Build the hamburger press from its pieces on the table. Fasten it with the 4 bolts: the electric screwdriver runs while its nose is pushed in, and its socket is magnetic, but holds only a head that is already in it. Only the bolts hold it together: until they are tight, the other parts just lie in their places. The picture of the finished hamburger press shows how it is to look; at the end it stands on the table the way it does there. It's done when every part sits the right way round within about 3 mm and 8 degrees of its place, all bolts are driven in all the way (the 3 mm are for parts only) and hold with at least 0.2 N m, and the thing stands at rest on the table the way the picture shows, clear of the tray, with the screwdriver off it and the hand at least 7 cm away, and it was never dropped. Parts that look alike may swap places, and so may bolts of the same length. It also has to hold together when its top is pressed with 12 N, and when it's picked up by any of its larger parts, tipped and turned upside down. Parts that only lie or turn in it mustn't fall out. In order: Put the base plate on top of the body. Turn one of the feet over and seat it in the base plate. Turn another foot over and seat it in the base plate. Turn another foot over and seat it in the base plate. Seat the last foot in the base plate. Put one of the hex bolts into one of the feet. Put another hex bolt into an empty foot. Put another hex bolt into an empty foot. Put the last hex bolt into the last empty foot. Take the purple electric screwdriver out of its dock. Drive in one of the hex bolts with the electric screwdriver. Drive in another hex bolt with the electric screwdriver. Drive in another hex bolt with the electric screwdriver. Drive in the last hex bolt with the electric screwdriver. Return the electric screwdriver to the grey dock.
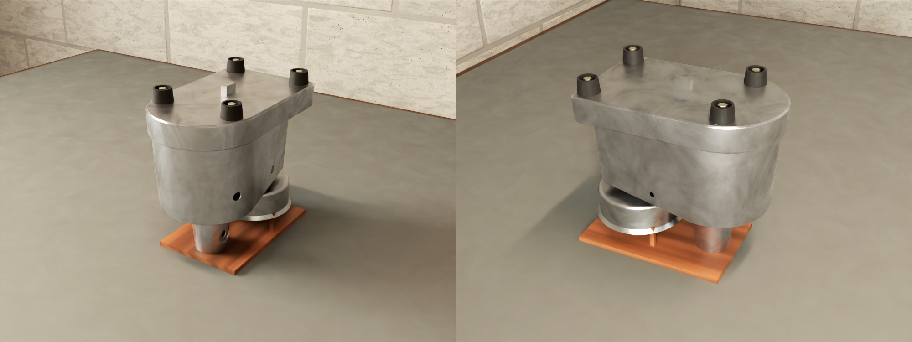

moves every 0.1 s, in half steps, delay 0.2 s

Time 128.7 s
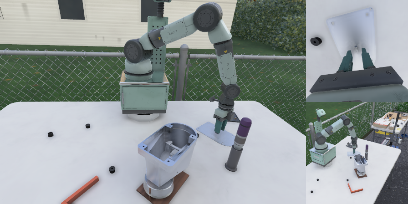C527 R596631434500600500579500561030e559500442

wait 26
R498506501500498500500
R494516506500496500500
R493522509500496500500
R498522505500496500500
R501516502
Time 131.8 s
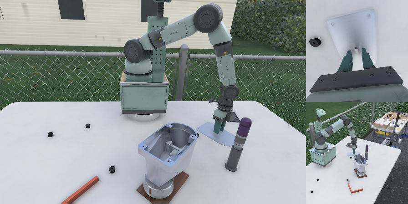C527 R595634435500600500578500563030e560501442

R500506500
hold
R499500498500500500470
R500500500
hold
